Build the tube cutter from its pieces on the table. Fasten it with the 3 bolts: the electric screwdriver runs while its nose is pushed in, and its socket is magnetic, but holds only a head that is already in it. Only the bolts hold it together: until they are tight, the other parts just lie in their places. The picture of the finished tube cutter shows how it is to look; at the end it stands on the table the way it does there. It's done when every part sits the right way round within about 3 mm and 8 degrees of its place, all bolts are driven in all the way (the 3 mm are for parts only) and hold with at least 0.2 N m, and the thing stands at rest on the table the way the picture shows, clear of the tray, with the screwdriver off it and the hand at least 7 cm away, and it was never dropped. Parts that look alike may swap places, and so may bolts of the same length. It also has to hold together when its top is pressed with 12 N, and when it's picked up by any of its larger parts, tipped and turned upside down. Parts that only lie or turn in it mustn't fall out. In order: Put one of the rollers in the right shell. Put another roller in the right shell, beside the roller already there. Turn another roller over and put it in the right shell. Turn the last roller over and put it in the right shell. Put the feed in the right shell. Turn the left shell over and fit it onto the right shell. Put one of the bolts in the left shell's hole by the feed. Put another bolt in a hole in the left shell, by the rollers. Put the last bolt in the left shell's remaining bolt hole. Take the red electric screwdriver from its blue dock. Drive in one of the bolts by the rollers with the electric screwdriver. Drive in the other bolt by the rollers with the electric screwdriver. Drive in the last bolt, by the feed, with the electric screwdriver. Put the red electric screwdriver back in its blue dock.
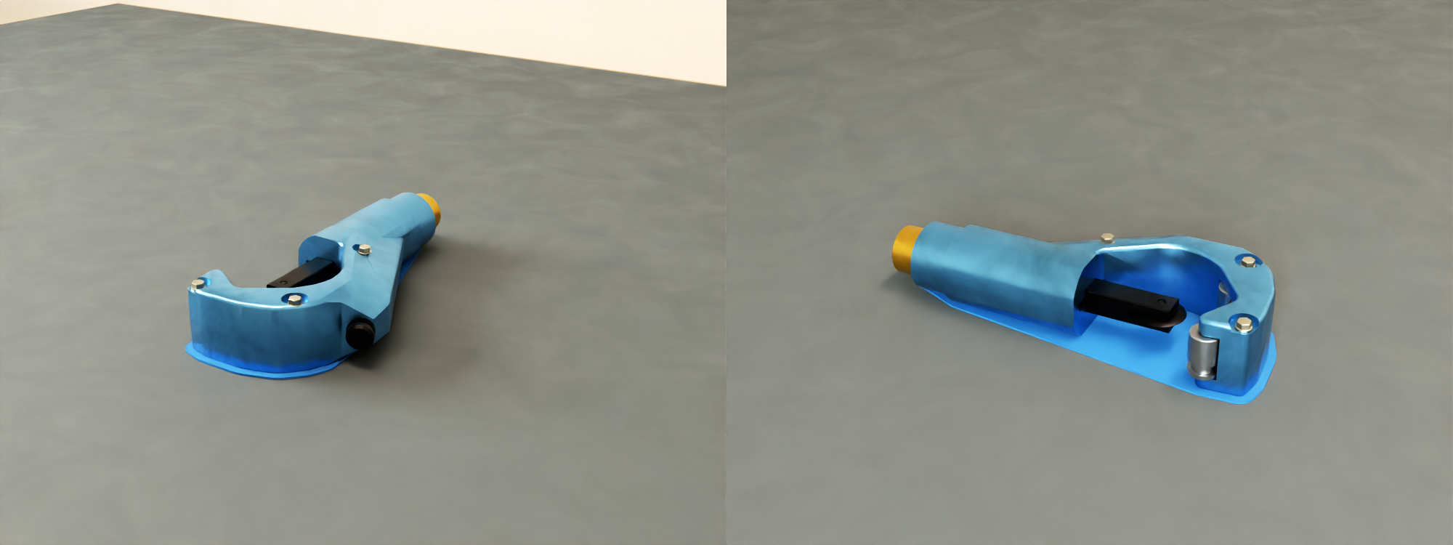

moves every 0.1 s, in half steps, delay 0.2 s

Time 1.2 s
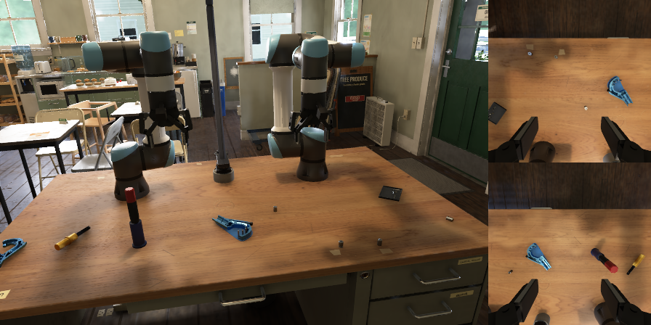C522 R442577479500600499401500486085 L551586503500600499401500486085

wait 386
R498500499 L501502498
R494498498500502500500 L503504497
R483498495500506500500 L509514490500496500460
R468498489500512500500 L515528481500494500460
R450502485500518500500 L522544473500492500460
R437504481500522500500 L526556463500490500464
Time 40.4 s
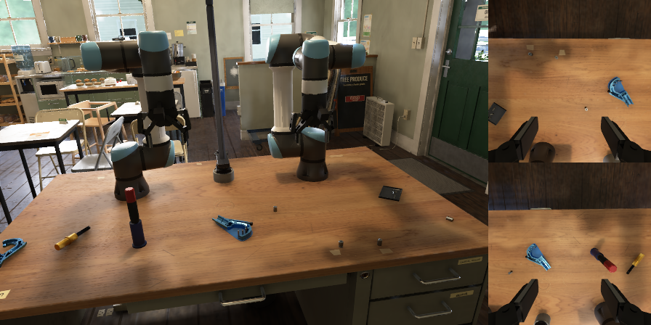C522 R440576479500600499401500488085 L551588502500600499401500485085

R427510479500526500500 L527566460500490500500
R423518478500526500500 L527570462498490499500
R425526480499526502500 L526572465498490499500
R428530481499526502500 L525576467498490499500
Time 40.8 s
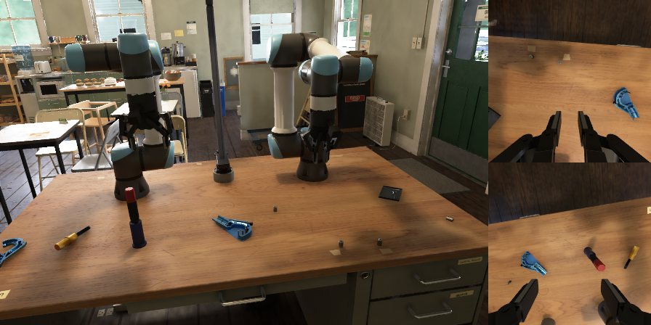C522 R427578475501600499400501504085 L557600494500600500402500478024

R437530481499522502500 L523576469498490499500
R450526485499516502500 L521576468498490499500
R466520489499512502500 L523578469498492499500
R481514495500508500500 L522580471500492500500
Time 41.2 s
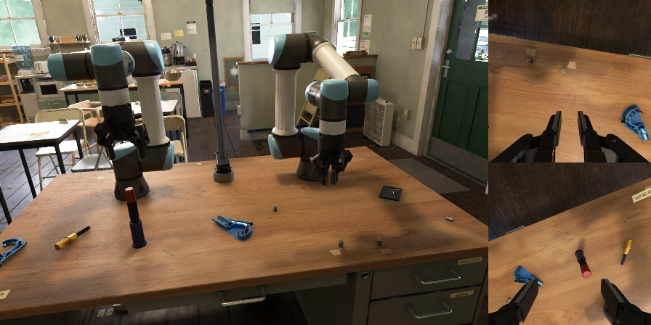C522 R412584470501600499403501523085 L562616487500600499404499470025

R492506498 L520582472498492499500
R498502499 L519580474498492499500
L516576477499494498500
R500500500 L513568483498496499500
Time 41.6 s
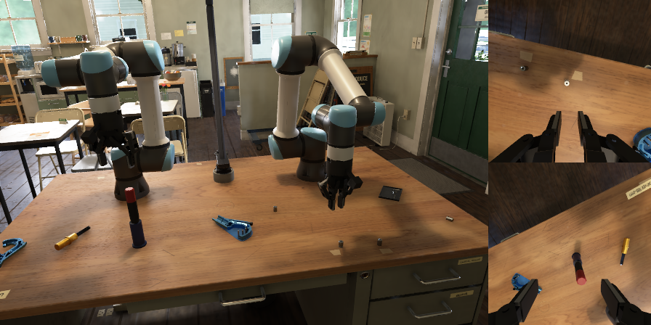C522 R407587468501600499404501529085 L567634480500600499407499464025

L509558488498496499500
L503542495
L501526498
L500514500
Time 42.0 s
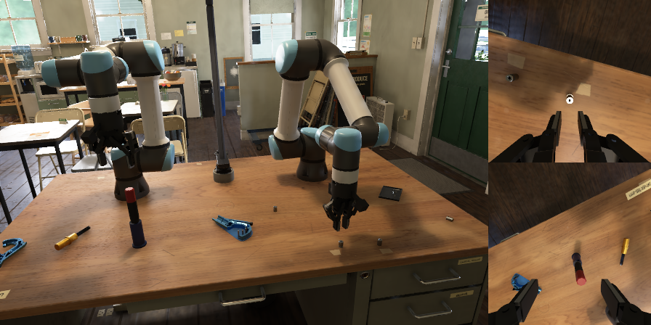C522 R407587468500600499404501529085 L571649476500600499408500460025

L500506500
hold
hold
hold
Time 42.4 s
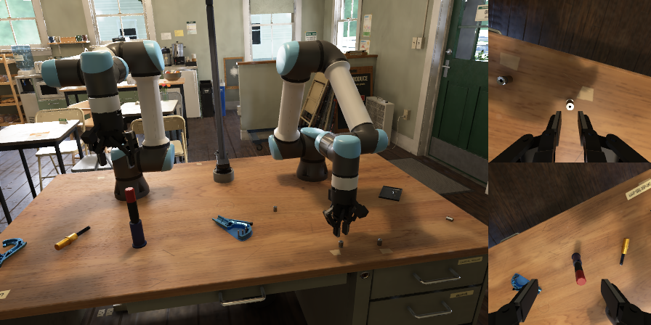C522 R407587468500600499404501529085 L571653476500600499408500460025

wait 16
L500502500
L500504500
L499510502
L498520501502500501500
L498528501
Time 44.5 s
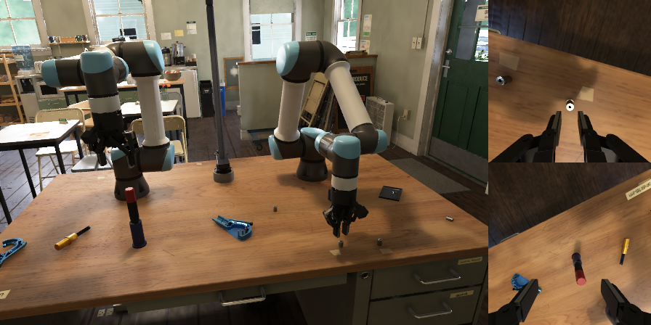C522 R407587468500600499404501529085 L571653476500600499408500460025

L500526500
L500518500
L500512500
hold
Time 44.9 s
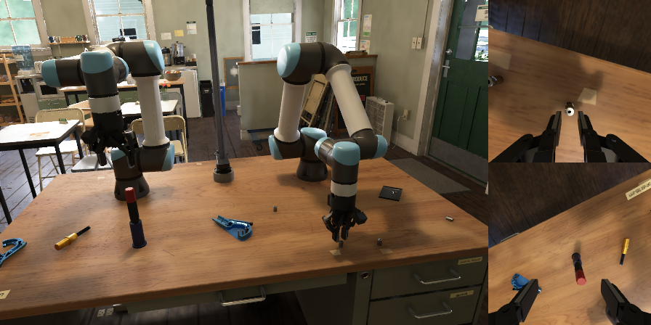C522 R407587468500600499404501529085 L570658476500600500408500460025

hold
L500500500500500500475
hold
hold
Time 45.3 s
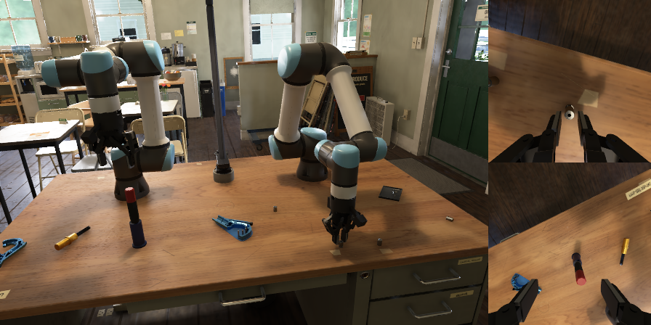C522 R407587468500600499404501529085 L570660476500600499408500460025

hold
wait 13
L500496500
L498488499
L494476500500502500500
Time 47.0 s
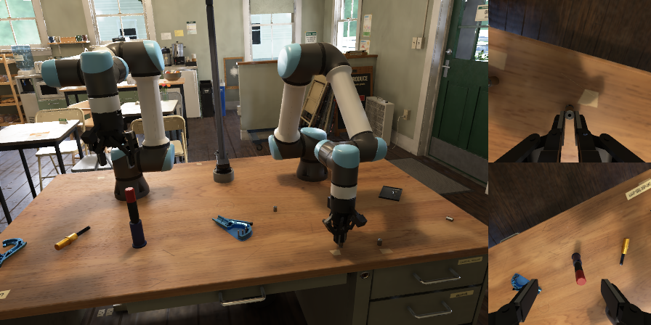C522 R407587468500600499404501529085 L570660476500600500408500460013

L480468505500506500500
L462460511500508500500
L444458516500512500500
L430462521502516501500
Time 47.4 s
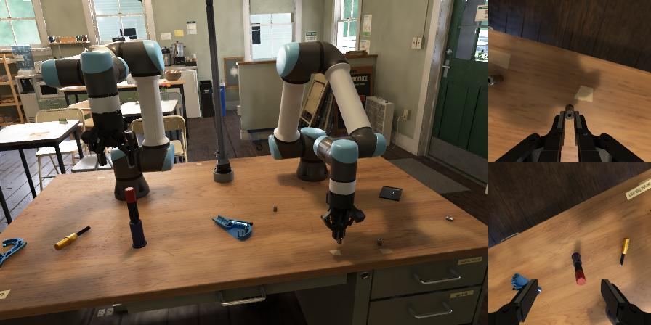C522 R407587468500600499404501529085 L568655477500600499407500462013

L420466522502520501500
L414472521500520500500
L411476522500520500500
L411480524499520502500
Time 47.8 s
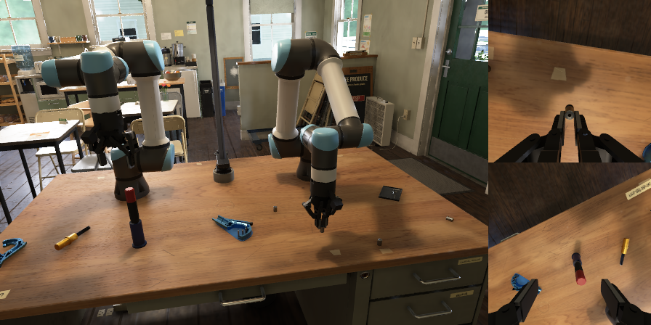C522 R407587468500600499404501529085 L553647481500600499404500474013

L410484526499520502500
L410488526502522501500
L411492524502522501500
L410498522499520502500
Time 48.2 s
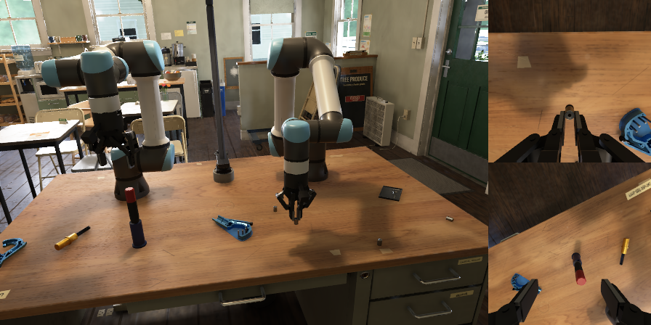C522 R407587468500600499404501529085 L533642486500600499401500489013

L409504524499520502500
L411508524499520502500
L418512522499520502500
L427520520499518502500
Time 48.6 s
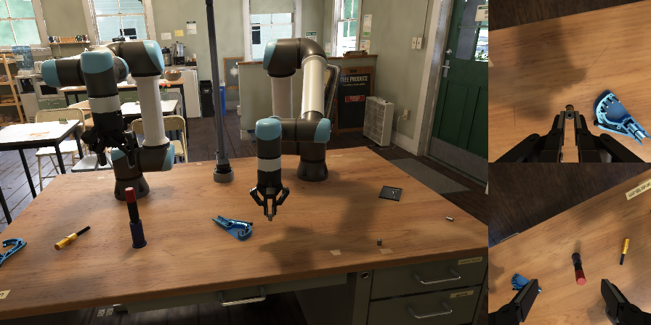C522 R407587468500600499404501529085 L513642491500600499400500505013

L444526516499514502500
L464528509499508502500
L482524504500504500500
L493514502
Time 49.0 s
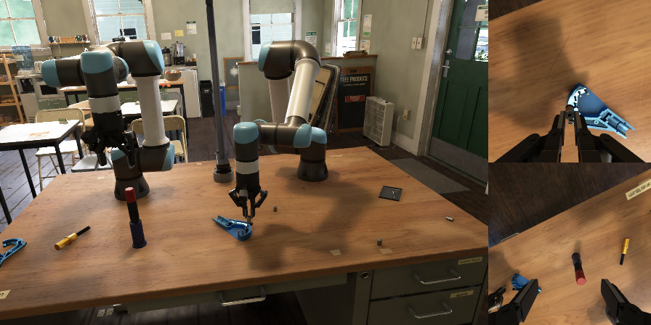C522 R407587468500600499404501529085 L497646495500600499402500518013

L498506501
L500502500
hold
hold
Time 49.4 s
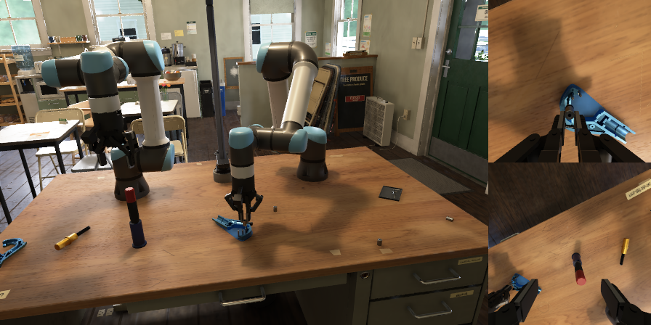C522 R407587468500600499404501529085 L494649496500600499402500520013

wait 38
L500502500
L502504501
L502506499
L502508499
L502510501
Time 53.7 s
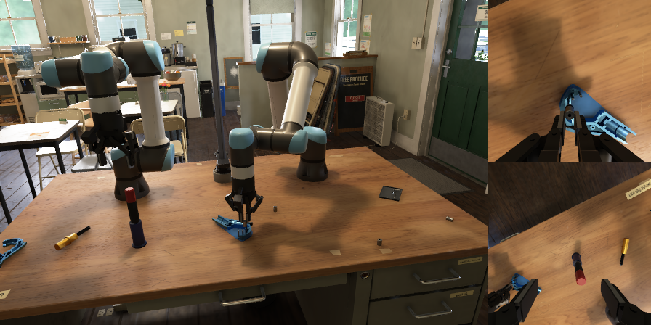C522 R407587468500600499404501529085 L495650496500600499402500520013

L502510501499500502500
L502510499
L502510499
L500510500
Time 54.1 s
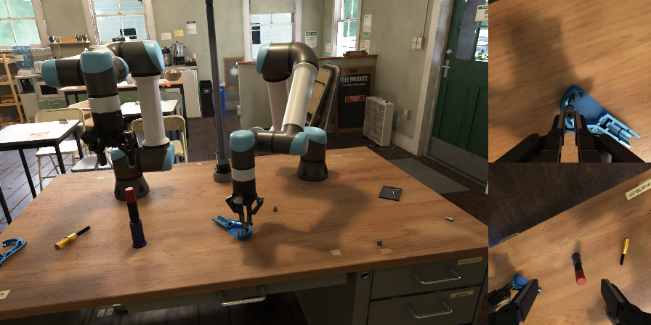C522 R407587468500600499404501529085 L495652496499600499402500520013

L501512498
L501512498
L501510498
L501510498
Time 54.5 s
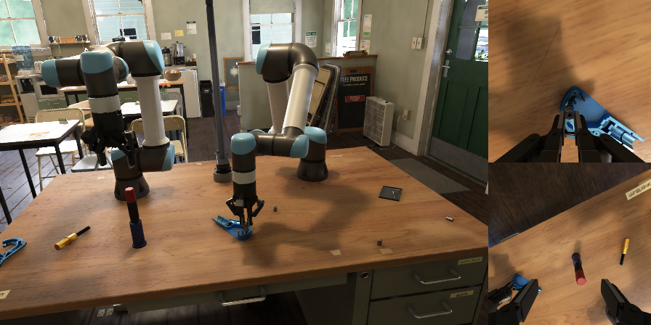C522 R407587468500600499404501529085 L495654496499600499402499520013

L501510498
L502510499
L502510499
L501508498
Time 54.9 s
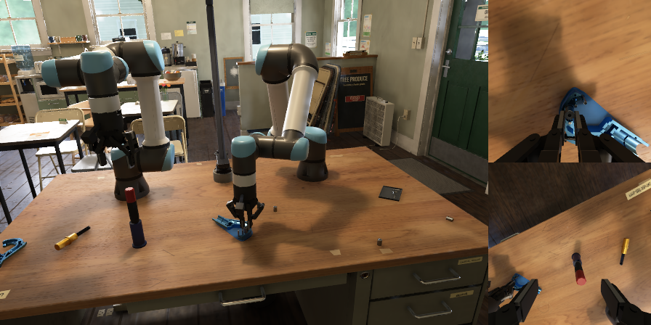C522 R407587468500600499404501529085 L495657496499600499402499520013

L500506500
hold
hold
hold
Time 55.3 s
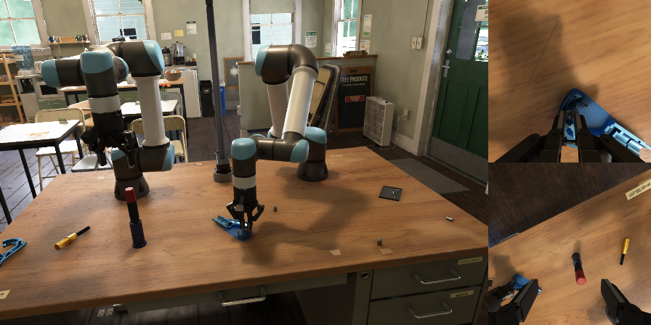C522 R407587468500600499404501529085 L495658496499600499402499520013

hold
L500500500500500500514
L500500500500500500506
hold
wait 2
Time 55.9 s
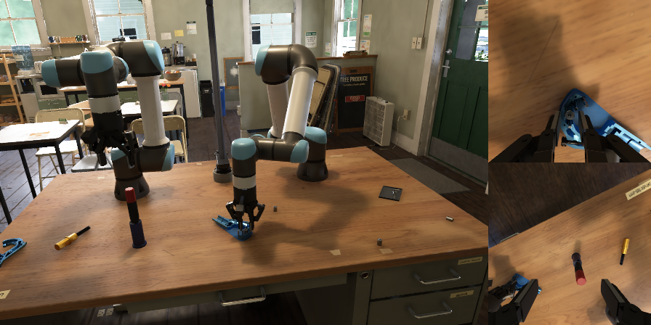C522 R407587468500600499404501529085 L495658496499600499402499520023

hold
L500496500
L500486500
L500472500
L500460500
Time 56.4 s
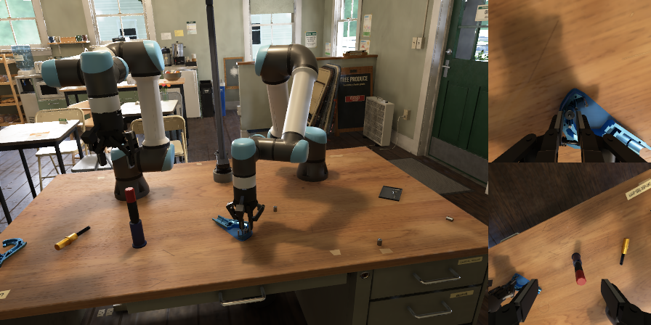C522 R407587468500600499404501529085 L495658496499600499402499520019

L500450500
L500458500
L501472498
L500488500
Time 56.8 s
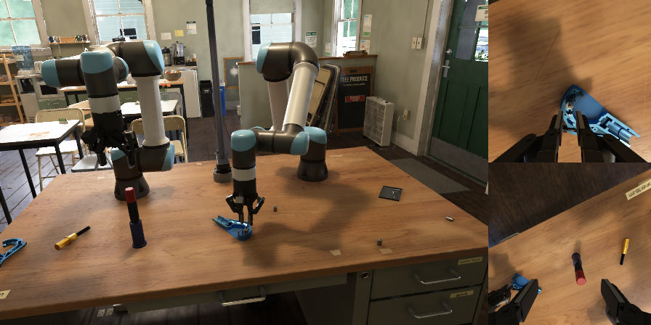C522 R407587468500600499404501529085 L495650496499600499402499520019

hold
L500500500
hold
hold
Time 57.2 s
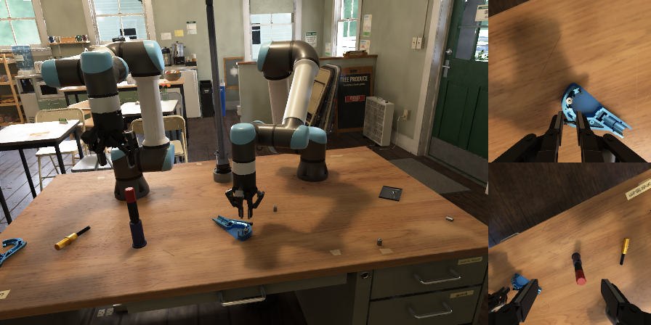C522 R407587468500600499404501529085 L495646496499600499402499520019

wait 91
L504500499
L510498501502498501506
L525494500506496502500
L545490502508496500500
L565488503510494501500
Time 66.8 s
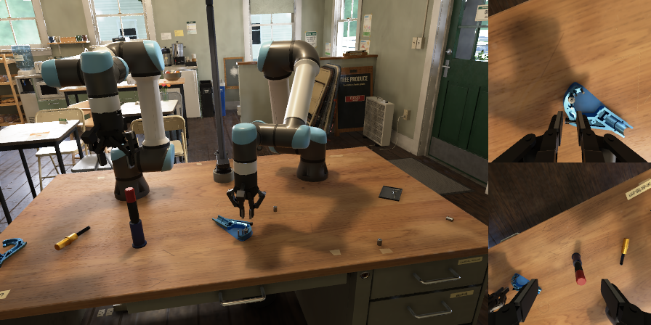C522 R407587468500600499404501529085 L497646496499600500402499519026

L582484501514490504500
L589484501515490504500
L591486501516490502500
L591488501516490502500
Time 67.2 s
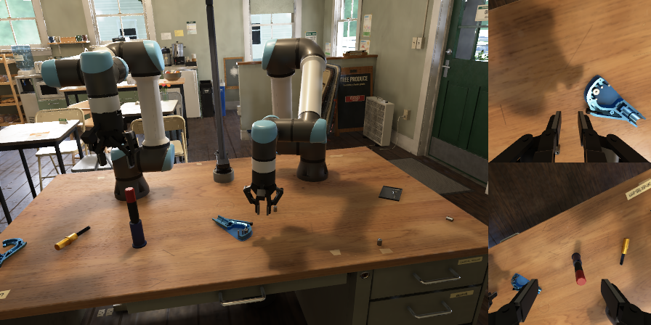C522 R407587468501600499404501529085 L513643496497600508401495513025

L593490500516490502500
L591490499516490500500
L591492499516490500500
L596494498516488502500
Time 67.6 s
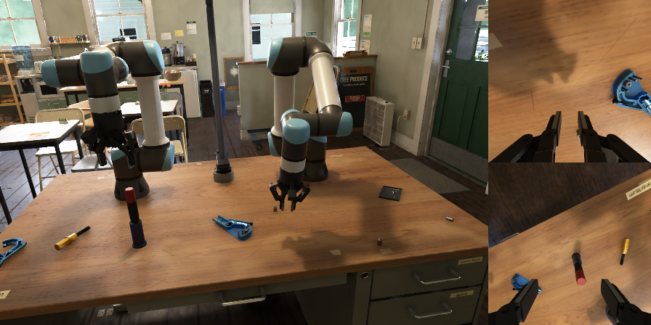C522 R407587468501600499404501529085 L533640497493598519400492505025

L595496500516490502500
L593496502516490502500
L591496501516490500500
L593498500516490500500
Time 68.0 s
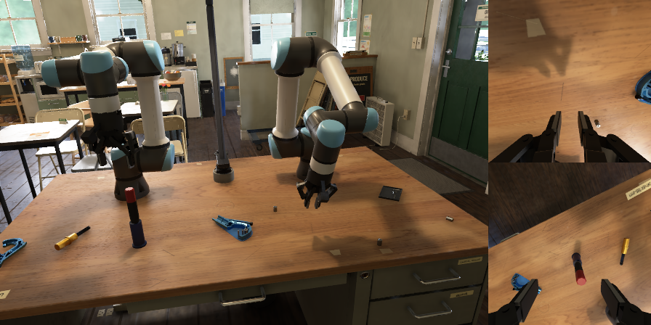C522 R407587468501600499404501529085 L554639497489595530401490496025

L593500500516490502500
L593502500516490502500
L591502499516490502500
L593504500516490502500
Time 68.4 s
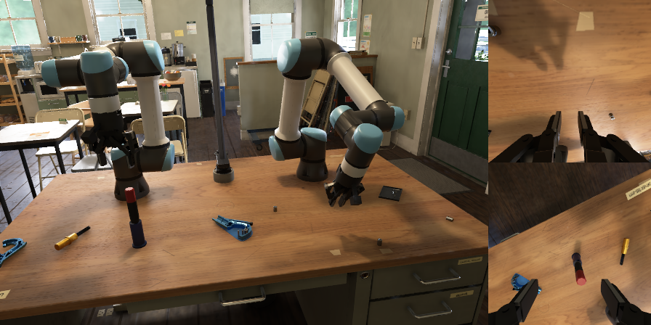C522 R407587468501600499404501529085 L574639498484591539402489486025

L593504500516490502500
L593504502516490502500
L593504502516490502500
L591506501516490502500
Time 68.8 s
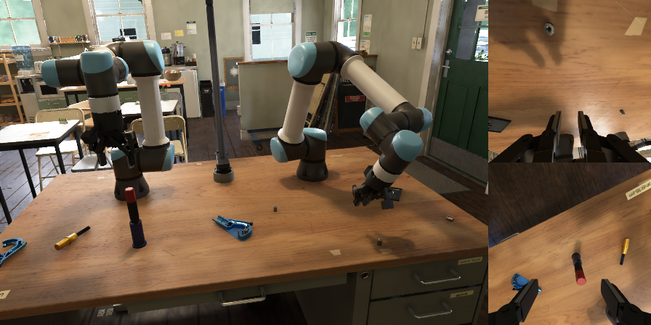C522 R407587468500600499404501529085 L595639498478585548403488477025

L593506502518490503500
L591506499518490503500
L589508499516492502500
L591510499516492502500
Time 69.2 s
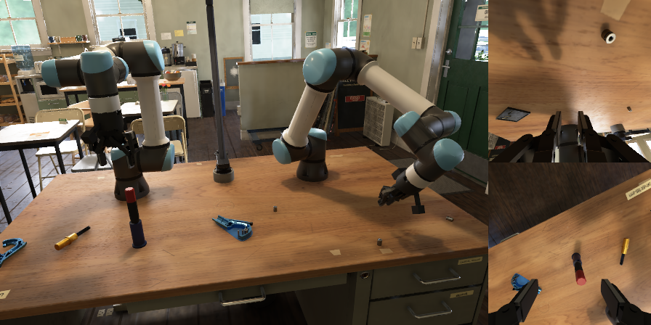C522 R407587468500600499404501529085 L615640498472578556406489468025

L589510499516490502500
L591512499516490502500
L591512501516490502500
L593514502516490502500
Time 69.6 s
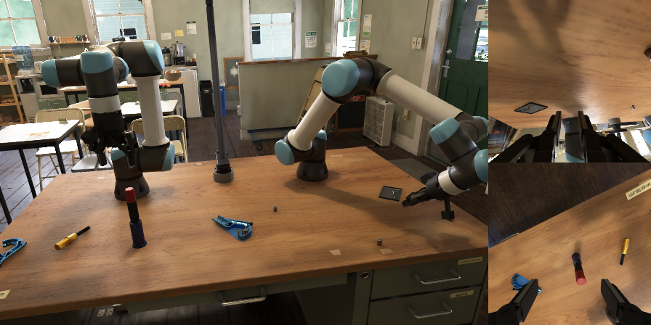C522 R407587468500600499404501529085 L636642499466571562409492460025

L591516499516490502500
L593518500516490502500
L591518501515490504500
L587520500515490504500
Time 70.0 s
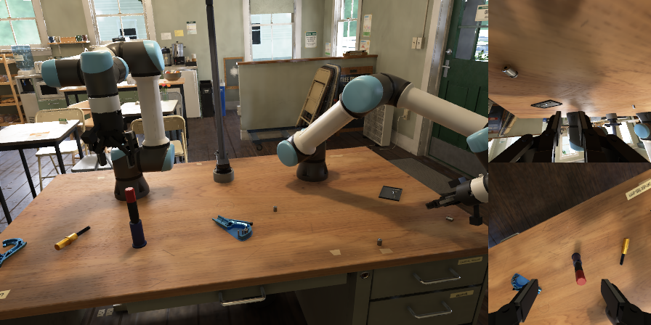C522 R407587468500600499404501529085 L656645499460563567413495452025

L583526499516490502500
L570530502514492502500
L552532507512494503500
L527530509508498502500
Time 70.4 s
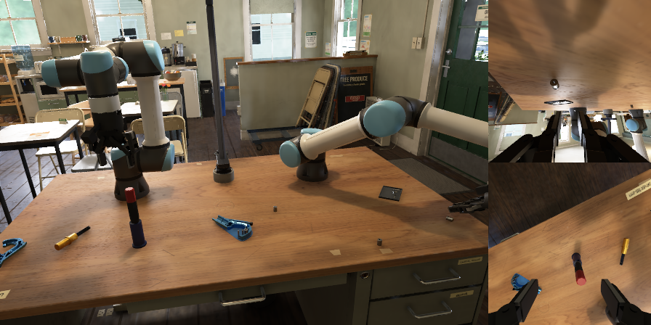C522 R407587468500600499404501529085 L675650499453555569417499444025

L510526509504498501500
L500518506502500501500
L499512504
L498506501
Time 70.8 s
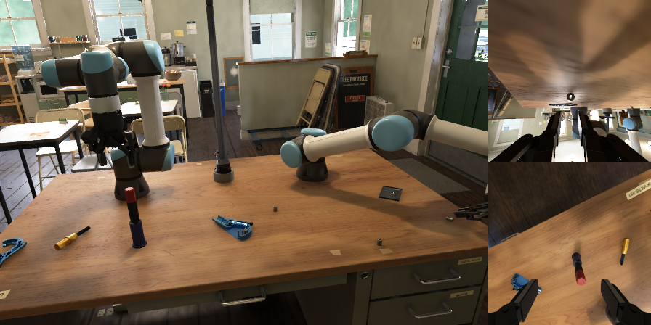C522 R407587468500600499404501529085 L681656502450551570418500442025

hold
hold
hold
hold
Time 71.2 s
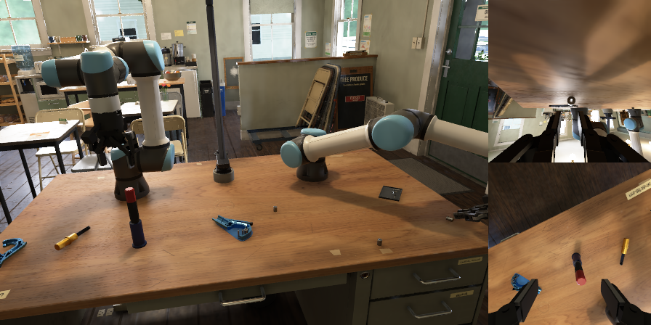C522 R407587468500600499404501529085 L680657502451551571418500443025

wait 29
L497504503
L495510505502502501500
L492516508
L489520510502502501500
L492516508502502501500
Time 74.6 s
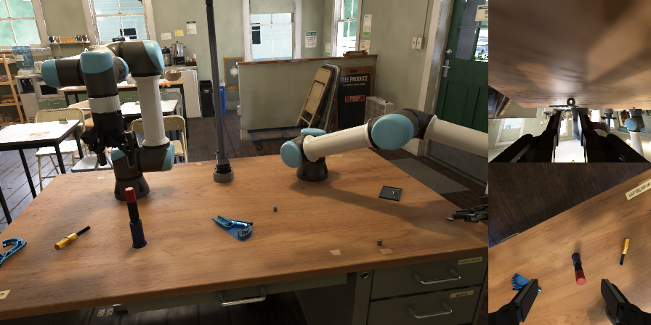C522 R407587468500600499404501529085 L680658503451550572418501443025

L495514505
L497508503
hold
hold
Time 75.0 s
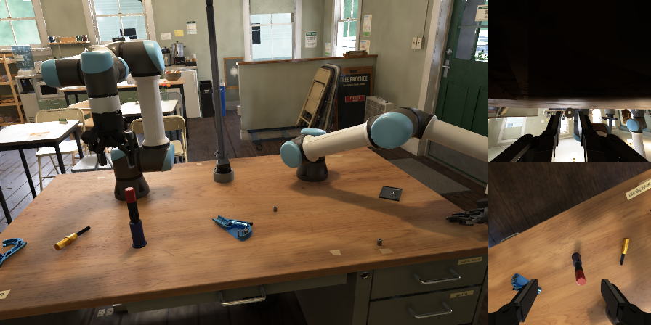C522 R407587468500600499404501529085 L678662504452549573417501444025

L500500500500500500475
hold
hold
hold
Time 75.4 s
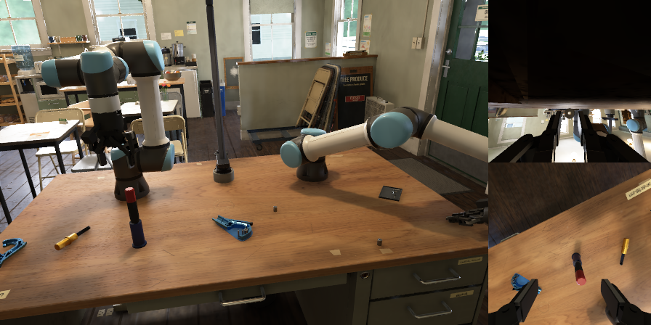C522 R407587468500600499404501529085 L678662504452549573417501444015

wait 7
L500498500
L500496500
L498490501
L492480500498502499500
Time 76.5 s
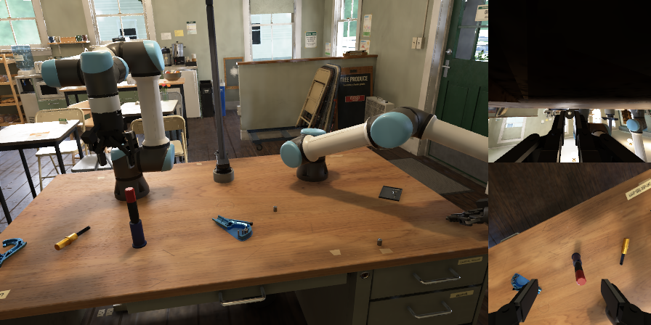C522 R407587468500600499404501529085 L678662504452549573417501444013

L480472499494502498500
L461468500488504497500
L440468501485504496500
L422470498481506495500
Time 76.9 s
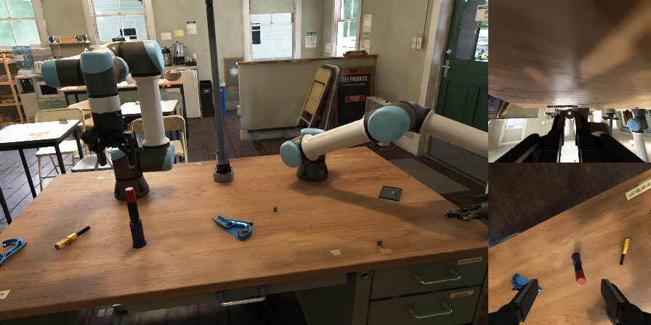C522 R407587468500600499404501529085 L675657504453551572416500445013

L414474498477506494500
L409476499475506491500
L407478500475508491500
L409480499475508493500
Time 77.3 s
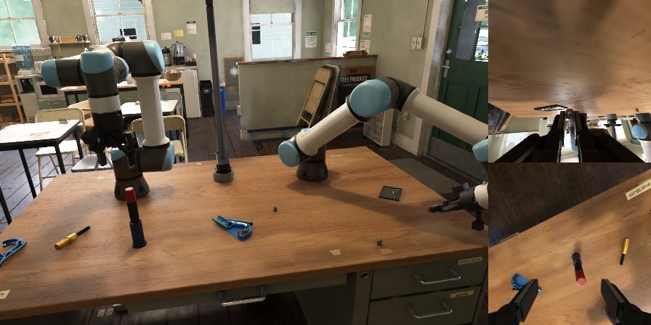C522 R407587468500600499404501529085 L657651504458563566414495449013

L411482499477506494500
L407484498477506494500
L409486501475506493500
L411486499477506494500
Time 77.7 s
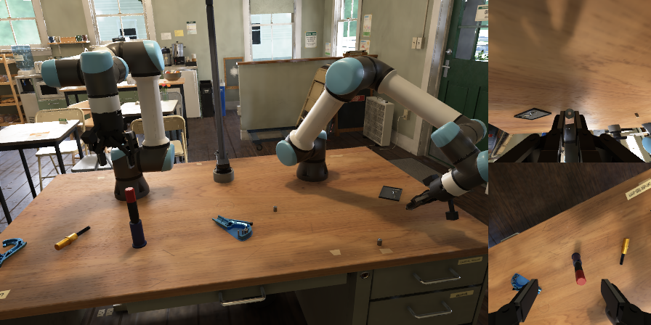C522 R407587468500600499404501529085 L636647504465575556411492456013

L409486499477506494500
L411490499477508494500
L409492499477508494500
L409492499477506494500
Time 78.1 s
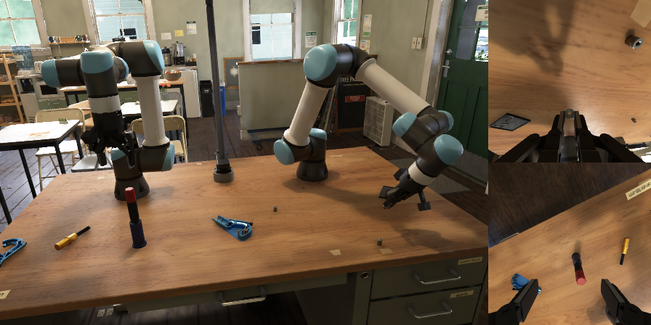C522 R407587468500600499404501529085 L616645503472586543408489462013

L409492499475506493500
L410492497476506496500
L410492497476506496500
L409492499477506494500
